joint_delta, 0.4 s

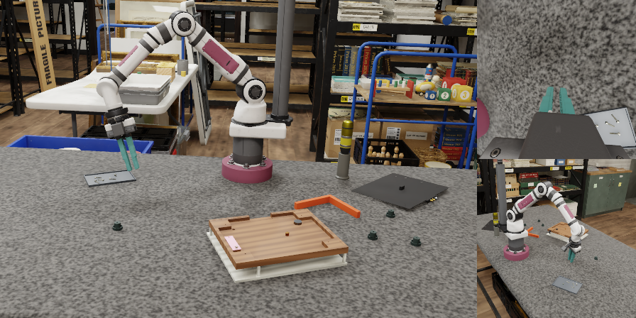R joints 69 42 93 -2 70 -101, 197 -337 84, 15 30 -94, 7 -95 -29, 11. Camera 1596 27 608, -94 -3 -33, -5 100 4

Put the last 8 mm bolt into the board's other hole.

R551495512460422355500
